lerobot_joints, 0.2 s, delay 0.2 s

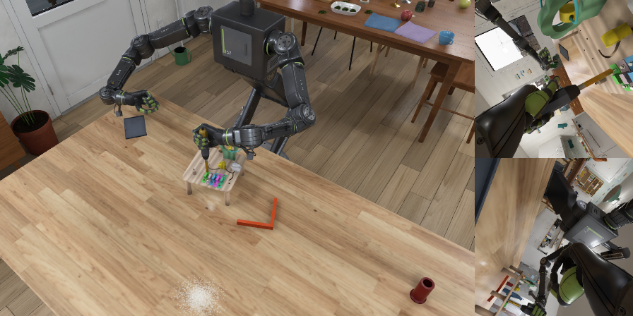R joints 68 42 -86 56 -18 101 -16, 474 -163 902, 16 98 -12, -99 16 -1, 0, tips 17 39 106, 19 51 108, 6 43 70, -10 41 62, -22 40 56. L joints 53 41 -30 74 113 -67 -140, 631 201 1004, 83 -47 -30, 51 86 7, 0, tips 65 -95 79, 21 -30 72, 5 -28 61, -11 -27 54, -27 -34 62. Torso joints 370. Base. Camera 1253 895 1890, -55 -43 -71, -60 80 -2
{"right_j1.pos": 67.7, "right_j2.pos": 42.3, "right_j3.pos": -85.7, "right_j4.pos": 56.0, "right_j5.pos": -17.6, "right_j6.pos": 101.1, "right_j7.pos": -16.2, "right_grip.pos": 0, "right_thumb_x.pos": 17.1, "right_thumb_y.pos": 38.8, "right_thumb_z.pos": 105.8, "right_index_x.pos": 19.2, "right_index_y.pos": 50.9, "right_index_z.pos": 107.5, "right_middle_x.pos": 6.1, "right_middle_y.pos": 43.3, "right_middle_z.pos": 69.7, "right_ring_x.pos": -9.6, "right_ring_y.pos": 41.0, "right_ring_z.pos": 62.2, "right_little_x.pos": -21.7, "right_little_y.pos": 40.1, "right_little_z.pos": 56.3, "left_j1.pos": 52.9, "left_j2.pos": 40.6, "left_j3.pos": -29.6, "left_j4.pos": 74.3, "left_j5.pos": 112.6, "left_j6.pos": -66.8, "left_j7.pos": -140.5, "left_grip.pos": 0, "left_thumb_x.pos": 65.3, "left_thumb_y.pos": -95.4, "left_thumb_z.pos": 79.2, "left_index_x.pos": 20.8, "left_index_y.pos": -30.4, "left_index_z.pos": 72.2, "left_middle_x.pos": 5.3, "left_middle_y.pos": -28.1, "left_middle_z.pos": 60.7, "left_ring_x.pos": -11.4, "left_ring_y.pos": -27.1, "left_ring_z.pos": 54.4, "left_little_x.pos": -27.0, "left_little_y.pos": -33.7, "left_little_z.pos": 62.5, "t1.pos": 370.4, "forward.pos": 0.0, "left.pos": 0.0, "turn_left.pos": 0.0}

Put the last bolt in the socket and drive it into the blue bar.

{"right_j1.pos": 67.7, "right_j2.pos": 42.3, "right_j3.pos": -85.7, "right_j4.pos": 56.0, "right_j5.pos": -17.6, "right_j6.pos": 101.1, "right_j7.pos": -16.2, "right_grip.pos": 0, "right_thumb_x.pos": 17.3, "right_thumb_y.pos": 40.3, "right_thumb_z.pos": 105.0, "right_index_x.pos": 19.1, "right_index_y.pos": 50.7, "right_index_z.pos": 106.7, "right_middle_x.pos": 5.8, "right_middle_y.pos": 43.0, "right_middle_z.pos": 70.3, "right_ring_x.pos": -9.6, "right_ring_y.pos": 41.1, "right_ring_z.pos": 62.0, "right_little_x.pos": -21.5, "right_little_y.pos": 40.2, "right_little_z.pos": 56.3, "left_j1.pos": 53.5, "left_j2.pos": 40.2, "left_j3.pos": -30.2, "left_j4.pos": 73.2, "left_j5.pos": 112.3, "left_j6.pos": -67.4, "left_j7.pos": -140.0, "left_grip.pos": 0, "left_thumb_x.pos": 63.5, "left_thumb_y.pos": -96.0, "left_thumb_z.pos": 79.5, "left_index_x.pos": 20.9, "left_index_y.pos": -30.2, "left_index_z.pos": 68.1, "left_middle_x.pos": 5.2, "left_middle_y.pos": -29.6, "left_middle_z.pos": 59.6, "left_ring_x.pos": -11.8, "left_ring_y.pos": -28.5, "left_ring_z.pos": 52.2, "left_little_x.pos": -27.1, "left_little_y.pos": -34.2, "left_little_z.pos": 61.2, "t1.pos": 370.4, "forward.pos": -0.1, "left.pos": 0.0, "turn_left.pos": 0.0}
